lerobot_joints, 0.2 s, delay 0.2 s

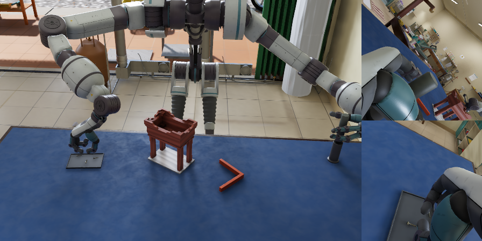R joints 119 61 -118 110 58 -92 153, 644 -435 806, 11 3 -99, -8 -100 -4, 2, tips 24 42 133, 27 75 136, 9 54 93. L joints 26 54 18 67 140 -92 -2, 544 605 946, -19 -98 -2, -98 19 2, 119, tips 22 14 152, 29 -125 155, 6 -130 154. Torso joints 435. Base. Camera 1868 71 1803, -83 -7 -55, -8 100 0
{"right_j1.pos": 118.7, "right_j2.pos": 60.6, "right_j3.pos": -118.3, "right_j4.pos": 110.3, "right_j5.pos": 57.8, "right_j6.pos": -92.0, "right_j7.pos": 153.3, "right_grip.pos": 2, "right_thumb_x.pos": 24.3, "right_thumb_y.pos": 41.9, "right_thumb_z.pos": 133.2, "right_index_x.pos": 26.7, "right_index_y.pos": 74.9, "right_index_z.pos": 135.7, "right_middle_x.pos": 8.9, "right_middle_y.pos": 54.3, "right_middle_z.pos": 92.6, "left_j1.pos": 25.8, "left_j2.pos": 54.5, "left_j3.pos": 17.7, "left_j4.pos": 66.6, "left_j5.pos": 140.4, "left_j6.pos": -92.3, "left_j7.pos": -1.8, "left_grip.pos": 100, "left_thumb_x.pos": 21.6, "left_thumb_y.pos": 14.1, "left_thumb_z.pos": 151.7, "left_index_x.pos": 29.4, "left_index_y.pos": -124.7, "left_index_z.pos": 155.1, "left_middle_x.pos": 5.8, "left_middle_y.pos": -130.2, "left_middle_z.pos": 154.3, "t1.pos": 435.4, "forward.pos": 0.0, "left.pos": 0.0, "turn_left.pos": 0.0}

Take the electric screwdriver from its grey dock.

{"right_j1.pos": 118.6, "right_j2.pos": 60.4, "right_j3.pos": -118.3, "right_j4.pos": 110.1, "right_j5.pos": 57.8, "right_j6.pos": -92.0, "right_j7.pos": 153.3, "right_grip.pos": 2, "right_thumb_x.pos": 24.4, "right_thumb_y.pos": 42.6, "right_thumb_z.pos": 133.3, "right_index_x.pos": 26.7, "right_index_y.pos": 74.7, "right_index_z.pos": 135.7, "right_middle_x.pos": 8.9, "right_middle_y.pos": 54.3, "right_middle_z.pos": 92.0, "left_j1.pos": 20.0, "left_j2.pos": 52.7, "left_j3.pos": 19.9, "left_j4.pos": 75.3, "left_j5.pos": 140.6, "left_j6.pos": -87.1, "left_j7.pos": -0.5, "left_grip.pos": 100, "left_thumb_x.pos": 22.4, "left_thumb_y.pos": 14.0, "left_thumb_z.pos": 151.9, "left_index_x.pos": 29.6, "left_index_y.pos": -130.0, "left_index_z.pos": 153.0, "left_middle_x.pos": 5.8, "left_middle_y.pos": -130.4, "left_middle_z.pos": 154.3, "t1.pos": 436.5, "forward.pos": 0.0, "left.pos": 0.2, "turn_left.pos": 0.0}
